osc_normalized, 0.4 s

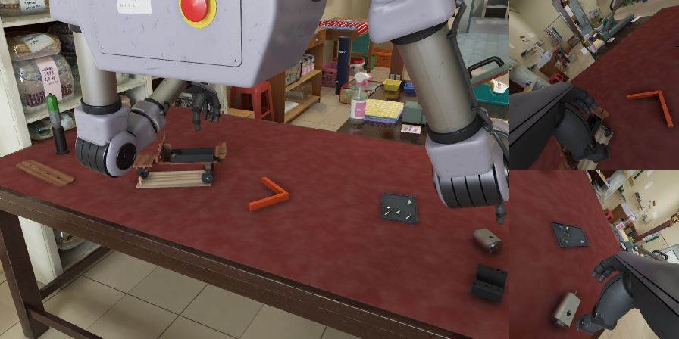R 545 -425 859, 16 -20 -97, 79 62 1, 74, tips 15 3 125, 25 91 126, 5 91 125, -11 40 66, -27 38 59. L 451 301 1001, 0 0 -100, -100 0 0, 66, tips 15 -6 125, 24 -87 126, 5 -87 125, -14 -88 121, -37 -87 109. Base. Camera -502 -326 1391, 81 40 -43, 44 -90 -1

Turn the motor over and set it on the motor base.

[-0.058, -0.065, -0.263, -0.018, 0.006, -0.020, -0.54, 0.000, 0.000, 0.000, 0.000, 0.000, 0.000, 0.000, 0.000, 0.000, 0.000, 0.000, 0.000, 0.000, 0.000, 0.000, 0.000, 0.000, 0.000, 0.000, 0.000, 0.000, -0.37, 0.000, 0.000, 0.000, 0.000, 0.000, 0.000, 0.000, 0.000, 0.000, 0.000, 0.000, 0.000, 0.000, 0.000, 0.000, 0.000, 0.000, 0.000]
